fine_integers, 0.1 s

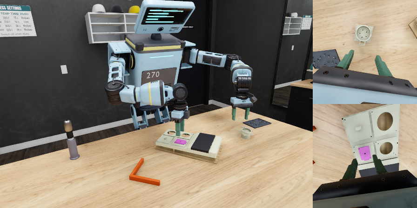R 501 -109 868, 0 0 -100, -58 81 0, 45. L 533 287 861, 0 -1 -100, -42 -91 1, 64. Base. Camera 1205 -585 1294, -85 42 -31, 46 89 -5
50108,-10899,86829,-9556,29899,26,4549,53300,28691,86134,30624,-6663,93,6367,0,0,0

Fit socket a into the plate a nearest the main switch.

50050,-10950,89409,-9571,29928,38,4549,57245,28288,85834,30880,-5731,112,6367,12,-21,0
